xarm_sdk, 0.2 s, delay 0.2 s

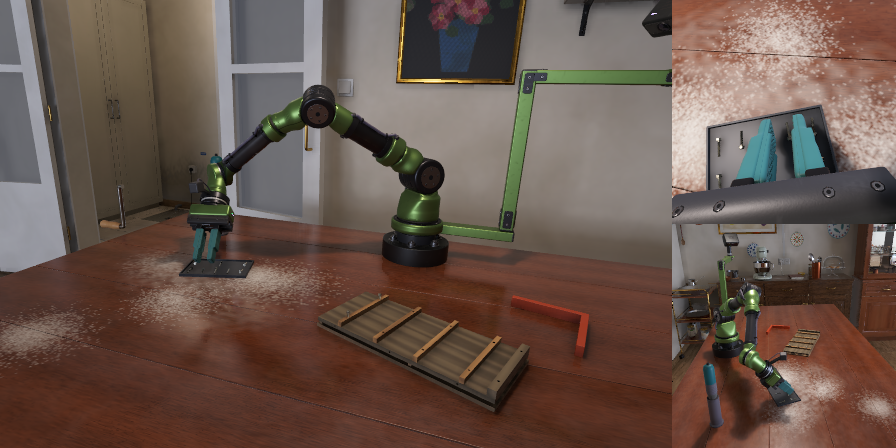R 299 -434 37, 63 20 -75, 30 -96 0, 21. Camera 1030 119 371, -91 -30 -27, -32 95 3
arm.set_servo_cartesian([298.7, -433.6, 36.9, -179.8, -41.6, 17.1])
arm.set_gripper_position(188)

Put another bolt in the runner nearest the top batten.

arm.set_servo_cartesian([302.4, -435.4, 26.5, -179.8, -41.6, 16.4])
arm.set_gripper_position(116)
